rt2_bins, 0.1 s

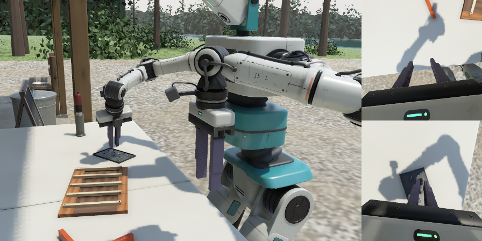R 427 -347 807, -3 -41 -91, -99 -13 9, 13. L 340 330 938, 0 0 -100, 0 -100 0, 56. Base. Camera 656 948 1257, -36 -90 -26, -93 37 2

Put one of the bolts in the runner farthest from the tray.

0 128 127 127 117 123 118 229 128 128 128 128 128 128 144 128 128 128
